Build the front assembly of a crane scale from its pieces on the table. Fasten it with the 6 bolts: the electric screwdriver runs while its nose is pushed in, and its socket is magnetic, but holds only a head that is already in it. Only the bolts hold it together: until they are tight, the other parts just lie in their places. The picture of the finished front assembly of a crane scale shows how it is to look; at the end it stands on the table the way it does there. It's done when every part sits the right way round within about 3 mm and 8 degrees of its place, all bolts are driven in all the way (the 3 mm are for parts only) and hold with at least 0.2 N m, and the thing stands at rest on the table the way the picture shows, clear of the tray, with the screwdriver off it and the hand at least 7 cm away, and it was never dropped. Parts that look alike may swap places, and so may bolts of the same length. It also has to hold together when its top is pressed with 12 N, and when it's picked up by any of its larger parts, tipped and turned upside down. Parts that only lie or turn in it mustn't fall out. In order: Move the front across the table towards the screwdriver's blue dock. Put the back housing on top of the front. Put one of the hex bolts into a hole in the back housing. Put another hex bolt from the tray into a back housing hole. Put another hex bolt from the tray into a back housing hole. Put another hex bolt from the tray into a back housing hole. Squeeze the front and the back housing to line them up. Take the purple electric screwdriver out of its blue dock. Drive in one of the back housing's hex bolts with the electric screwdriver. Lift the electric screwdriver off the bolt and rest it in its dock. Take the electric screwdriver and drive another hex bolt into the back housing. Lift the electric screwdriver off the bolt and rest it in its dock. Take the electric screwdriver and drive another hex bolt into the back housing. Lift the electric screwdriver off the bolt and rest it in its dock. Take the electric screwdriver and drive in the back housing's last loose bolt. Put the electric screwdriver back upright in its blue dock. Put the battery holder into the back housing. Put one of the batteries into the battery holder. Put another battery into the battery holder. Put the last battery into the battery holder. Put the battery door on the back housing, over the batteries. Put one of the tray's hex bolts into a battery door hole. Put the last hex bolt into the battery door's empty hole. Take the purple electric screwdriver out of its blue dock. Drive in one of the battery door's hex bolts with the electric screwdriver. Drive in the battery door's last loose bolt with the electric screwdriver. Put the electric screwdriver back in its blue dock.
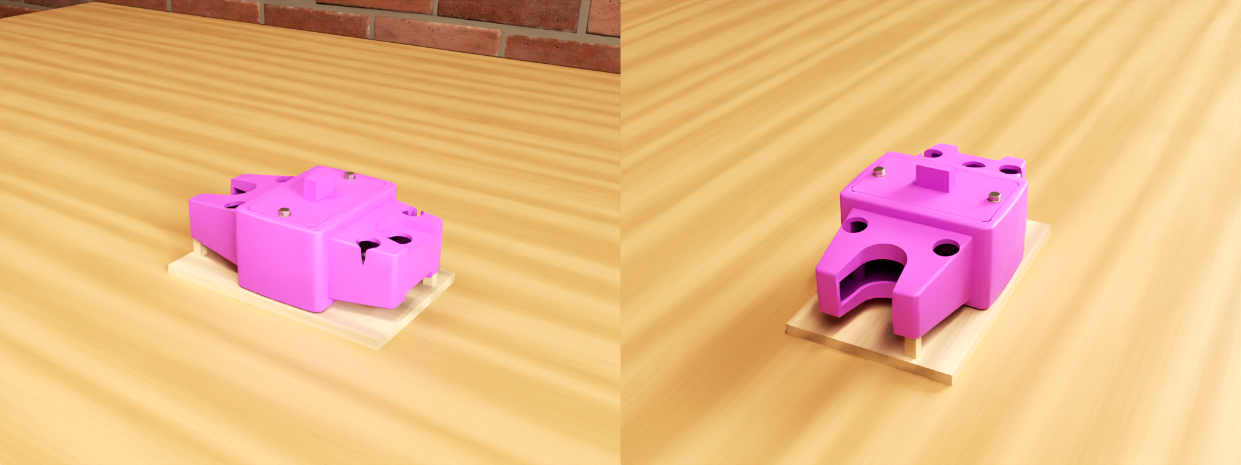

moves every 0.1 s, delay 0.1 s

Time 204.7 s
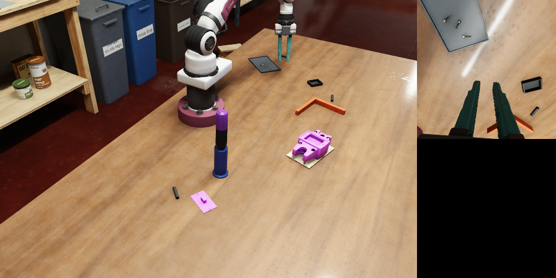C538 R583677610504597477600494492022

R489504528509516498500
R489504528509516498500
R488504528508516499500
R487504528508517500500
R487505527509517500500
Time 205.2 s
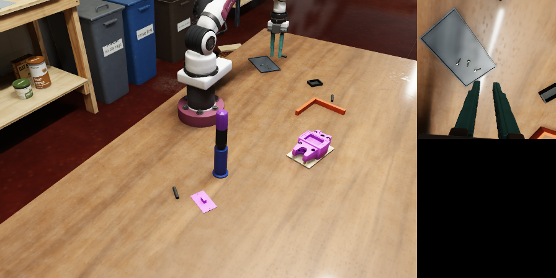C538 R577679625502599490592494462022

R489512524508514500500
R491521519506511500500
R494523512504507500500
R498519505
R500511501
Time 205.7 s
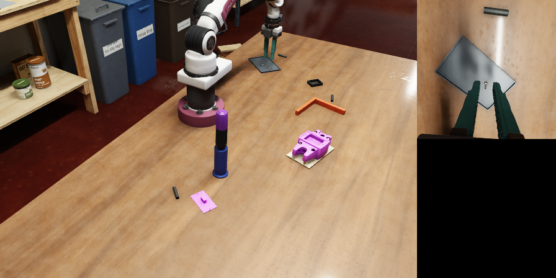C538 R572688634502600500582498443022

R500504500
hold
hold
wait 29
R500500500500500500490
R500503500
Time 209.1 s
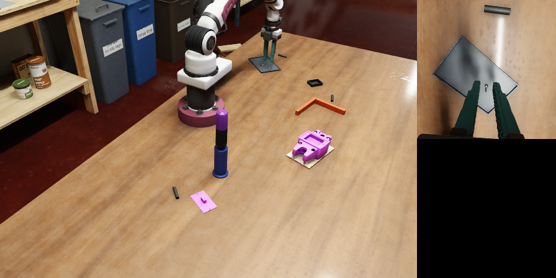C538 R572690635502600500582499443022

R500507499
R500509499
R500508500
R500507500
R500506500
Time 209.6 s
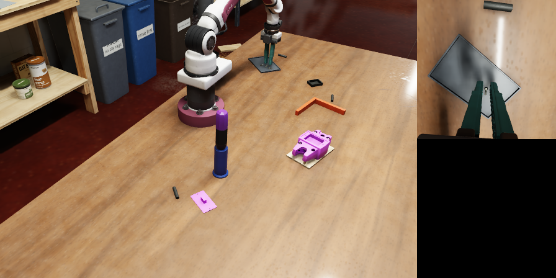C538 R572693634502600500582499443012

R500506500
R500505500
R500503500
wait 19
R500502500500500500488
hold
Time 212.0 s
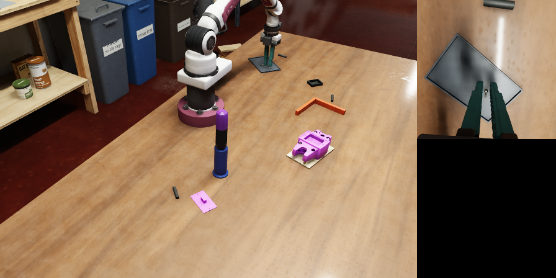C538 R572695634502600500582499443012

hold
hold
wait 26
R501501500
R501495499
R502487498
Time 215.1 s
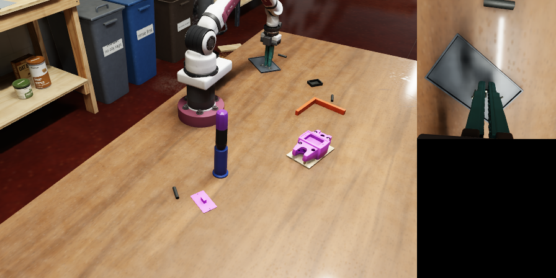C538 R572695634502600500582499443005

R508479493501501502500
R516476485503501504500
R525480475505501506500
R532486468507500506500
R534490464508501506500
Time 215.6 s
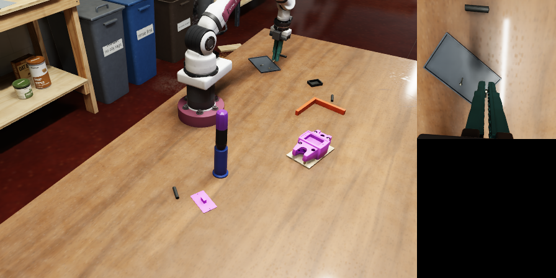C538 R580685626495600507581508442005

R532491461508501506500
R530491460509501505500
R528492459510501504500
R526493458510501503500
R524493457510501502500
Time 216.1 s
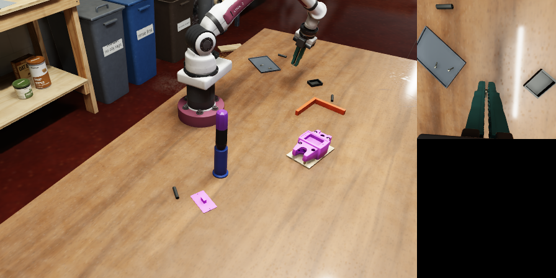C538 R596681605486596525579526444005

R522493455510501501500
R520494454511502501500
R518494454512502500500
R516493454512502498500
R514493453511502497500
